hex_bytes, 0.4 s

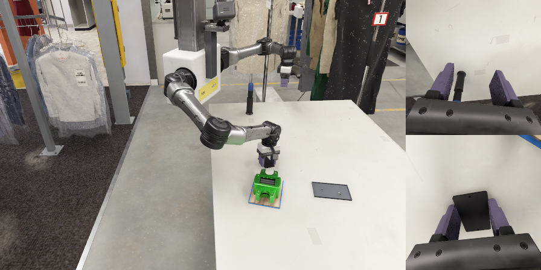R 285 862 1207, 0 100 0, -96 0 -26, 49. L 454 639 1674, 0 100 0, -33 0 -94, 62. Base. Camera 878, -1 50 86, 100 3 0

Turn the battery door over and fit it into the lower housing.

8F78735227F57DE73A879800800800800800800561800800800
